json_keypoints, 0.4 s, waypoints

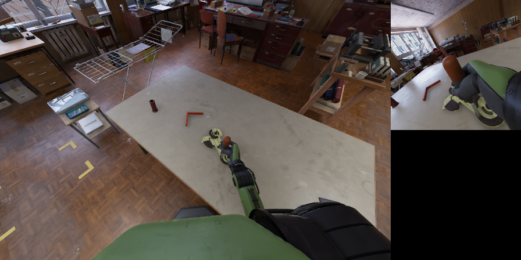R 456 -174 910, 66 56 -51, 68 -72 10, 1, tips 16 45 122, 24 63 124, 7 60 123, -10 45 57. Base. Head -5 54. Camera 122 -6 1531, 59 -5 -81, -9 -100 0
{"arm": {"points": [377.1, -240.3, 971.0, 449.1, -166.0, 909.3, 463.7, -181.5, 911.4], "thumb": [15.6, 45.3, 122.1], "index": [23.8, 63.0, 123.7], "middle": [6.6, 60.3, 123.4], "ring": [-10.3, 45.0, 57.4]}, "base": [0.0, 0.0, 0.000], "head": [-0.086, 0.941]}

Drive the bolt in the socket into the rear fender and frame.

{"arm": {"points": [375.8, -241.7, 964.7, 448.3, -167.4, 903.6, 462.0, -182.0, 905.4], "thumb": [12.2, 65.0, 112.3], "index": [22.9, 57.9, 122.6], "middle": [6.0, 53.4, 120.4], "ring": [-10.2, 44.3, 57.2]}}
